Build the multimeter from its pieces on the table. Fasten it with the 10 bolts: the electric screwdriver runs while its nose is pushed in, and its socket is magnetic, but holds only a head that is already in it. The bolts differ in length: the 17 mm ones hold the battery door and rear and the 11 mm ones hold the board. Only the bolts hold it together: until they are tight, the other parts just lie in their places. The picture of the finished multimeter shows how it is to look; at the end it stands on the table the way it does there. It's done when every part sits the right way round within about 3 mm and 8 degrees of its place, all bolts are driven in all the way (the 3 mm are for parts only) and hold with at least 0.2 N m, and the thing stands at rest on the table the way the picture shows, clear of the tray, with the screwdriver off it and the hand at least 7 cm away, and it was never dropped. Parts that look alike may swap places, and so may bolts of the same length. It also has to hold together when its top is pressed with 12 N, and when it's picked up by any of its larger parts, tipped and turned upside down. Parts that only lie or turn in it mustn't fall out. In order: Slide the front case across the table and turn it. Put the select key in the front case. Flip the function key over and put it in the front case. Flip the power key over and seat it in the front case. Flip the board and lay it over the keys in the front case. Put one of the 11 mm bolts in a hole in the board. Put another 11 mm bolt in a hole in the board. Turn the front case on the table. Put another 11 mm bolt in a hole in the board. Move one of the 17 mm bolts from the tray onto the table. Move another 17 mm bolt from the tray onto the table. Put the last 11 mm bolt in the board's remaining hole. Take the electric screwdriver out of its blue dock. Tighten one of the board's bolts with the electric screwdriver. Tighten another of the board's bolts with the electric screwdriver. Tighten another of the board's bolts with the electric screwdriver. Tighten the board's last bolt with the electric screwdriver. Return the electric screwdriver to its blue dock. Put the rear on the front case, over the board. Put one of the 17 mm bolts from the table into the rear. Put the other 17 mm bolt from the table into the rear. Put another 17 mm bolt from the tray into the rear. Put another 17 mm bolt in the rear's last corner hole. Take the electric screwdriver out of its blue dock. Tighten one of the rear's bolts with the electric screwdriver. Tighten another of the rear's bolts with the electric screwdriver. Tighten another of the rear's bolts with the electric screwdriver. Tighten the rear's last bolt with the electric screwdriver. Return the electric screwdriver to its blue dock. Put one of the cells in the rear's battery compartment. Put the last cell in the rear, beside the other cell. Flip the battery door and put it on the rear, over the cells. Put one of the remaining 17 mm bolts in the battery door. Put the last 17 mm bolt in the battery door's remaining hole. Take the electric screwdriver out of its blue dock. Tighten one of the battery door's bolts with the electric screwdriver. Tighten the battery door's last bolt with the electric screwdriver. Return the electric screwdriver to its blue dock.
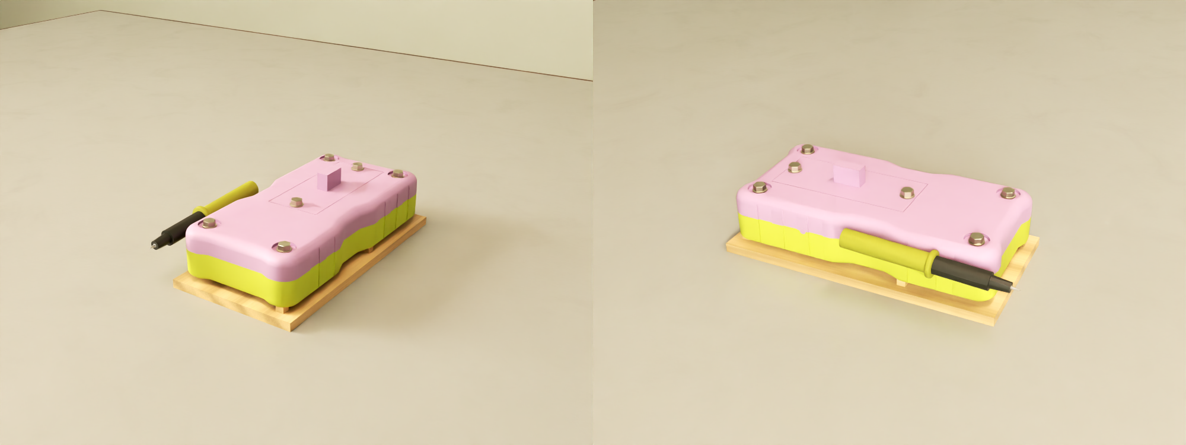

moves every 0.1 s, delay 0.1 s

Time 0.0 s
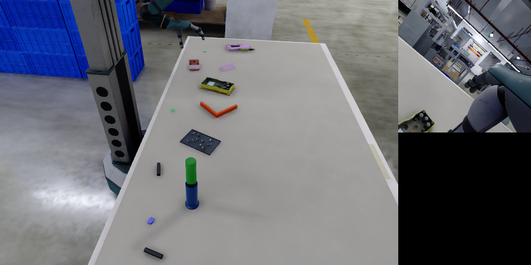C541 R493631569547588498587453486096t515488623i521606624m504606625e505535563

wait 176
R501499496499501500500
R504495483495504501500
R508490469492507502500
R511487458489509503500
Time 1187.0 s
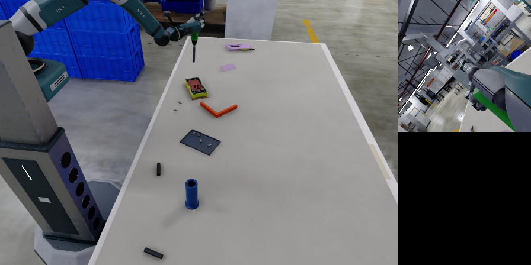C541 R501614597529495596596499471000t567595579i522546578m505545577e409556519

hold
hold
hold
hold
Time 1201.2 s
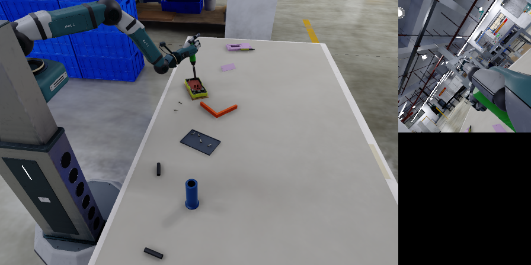C541 R495641596527486595595485471000t567594579i522545578m505544576e414583524

R512503501499500507500m500500493
R513503496502501507500
R510503495502501505500
hold
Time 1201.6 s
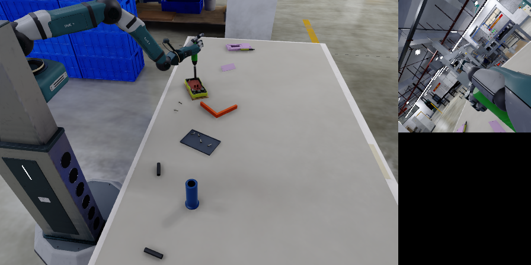C541 R499641596528490595595492471000t567594579i522544578m505544576e414582523

hold
R500503498501500501500
hold
hold
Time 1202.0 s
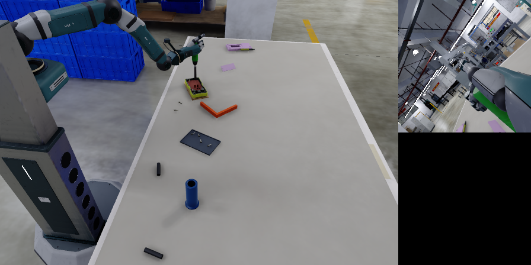C541 R500641596528489595595494471000t567594579i522544578m505544576e414581523

hold
R500505499
hold
R500506500
R500506500
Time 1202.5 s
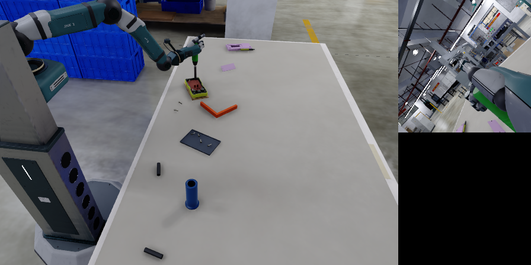C541 R500641596528489595595494471000t567594579i522544578m505544576e414582523

R500506499
R500506499
R500507499
R499508499
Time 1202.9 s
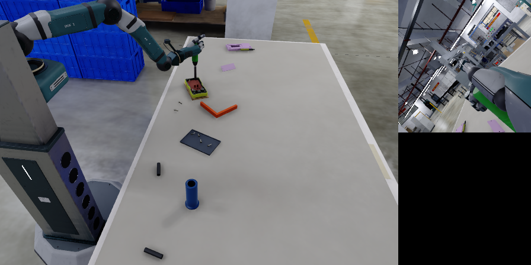C541 R500642596528489595595494471000t567594579i522544578m505544576e414582523

hold
R500508499
hold
hold
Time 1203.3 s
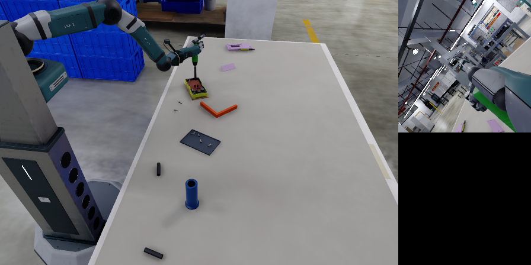C541 R499642596528490595596494471000t568594579i522544578m505544576e414582523

hold
hold
Ri500500494
Ri500500493m500500493
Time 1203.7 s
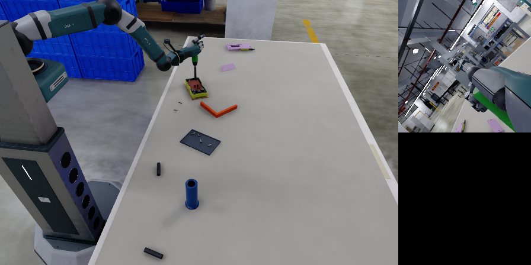C541 R499642596528490595596494471000t568594579i522543577m505543576e414582523

hold
hold
hold
hold
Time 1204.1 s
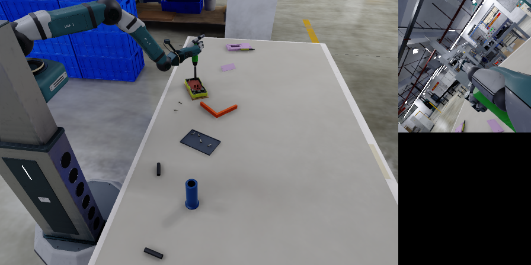C541 R499642596528490595596494471000t568594579i522544577m505543576e414582523

hold
hold
hold
hold
hold
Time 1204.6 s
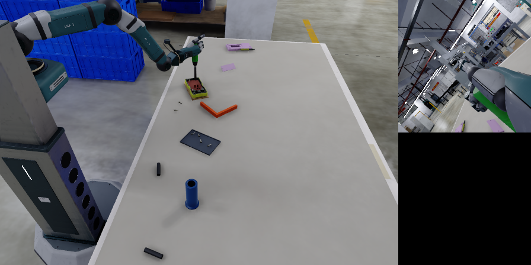C541 R500642596528490595596494471000t568594579i522544577m505543576e414582523

R500506498
R500503498
R502501492504500501500
R505500483510501503500
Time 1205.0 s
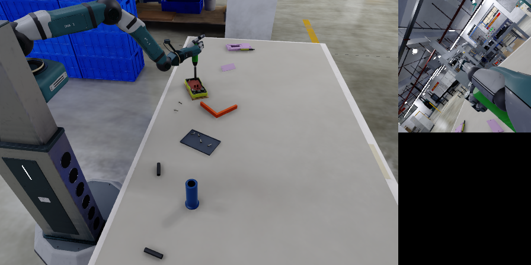C541 R500642596529490595595494471000t568594579i522544577m505543576e414582523

R507501475515501504500
R509502470517501505500
R510504468518501506500
R510506467518501506500
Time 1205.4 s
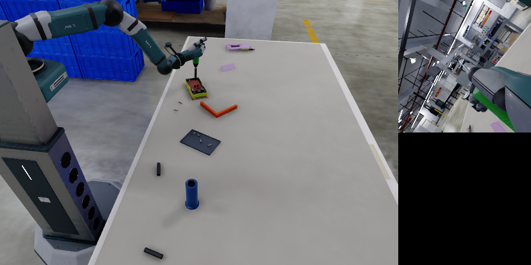C541 R502640587531475592595504469000t568594579i522544577m505543576e416583520

R509508468518500505500
R508509470518500505500
R506508477513500504500
R503504489507500502500
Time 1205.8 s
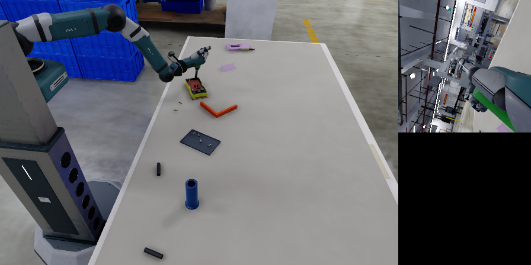C541 R506640574534456583594518471000t568594579i522544577m505543576e419587516

R501500496
R500498498
R500493501499500500500
R499486506496500499500
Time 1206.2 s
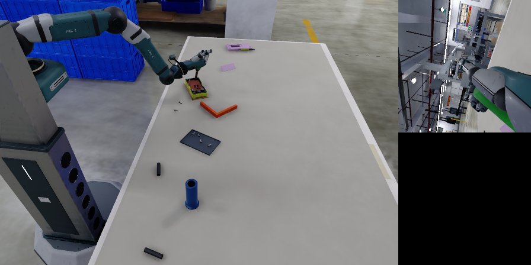C541 R507640571534452581594521473000t568594579i521544577m505543576e420588515

R496483514492500498500
R493486522487500497500m500500493
R491490528484500496500
R491491530483499495500
